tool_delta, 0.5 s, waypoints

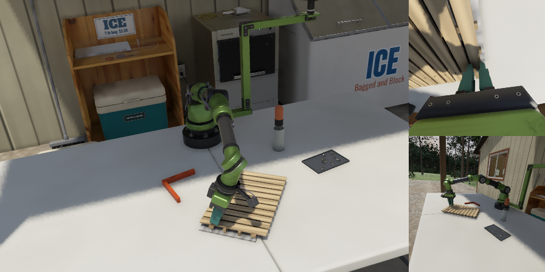R -27 816 947, -28 95 11, -36 0 -93, 15. Camera 1622, -4 49 87, 100 8 0

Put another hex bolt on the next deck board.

R501490485499500496511
